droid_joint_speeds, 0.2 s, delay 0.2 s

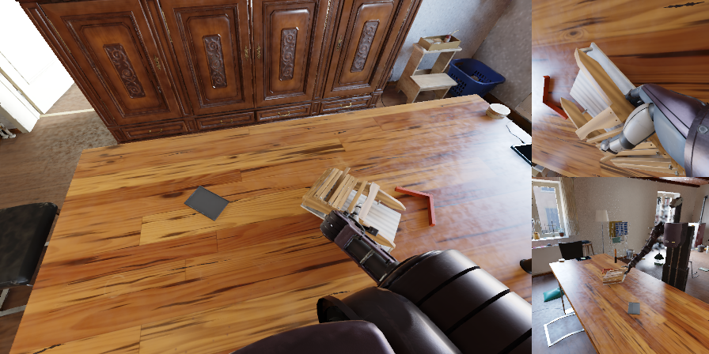R joints -17 32 -5 103 -12 -79 -105, 316 -434 125, 46 -86 -24, -26 13 -96, 64, tips 13 1 104, 17 78 105, 4 78 105, -10 78 102, -23 79 90. Torso joints 831. Base. Head -24 53. Camera 117 -33 784, 55 -24 -80, -41 -91 0

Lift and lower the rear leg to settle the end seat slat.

[0.00, 0.00, 0.00, 0.00, 0.00, 0.00, 0.00, 0.22, 0.000, 0.000, 0.000, 0.000, 0.000, 0.000, 0.000, 0.000, 0.000, 0.000, 0.000, 0.000, 0.000, 0.000, 0.000, 0.000, 0.000, 0.000, 0.00, 0.00, 0.00]
